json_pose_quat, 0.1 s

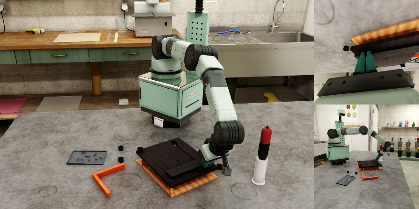R 314 399 76, -30 -46 -84, 88 -46 -6, 6. Camera 1141 840 712, -71 -58 -40, -63 78 0
{"arm": {"position": [0.314, 0.399, 0.076], "rotation": [0.123, 0.815, 0.504, -0.257], "gripper": 0.006}}

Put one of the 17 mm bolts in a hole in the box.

{"arm": {"position": [0.314, 0.399, 0.073], "gripper": 0.000}}
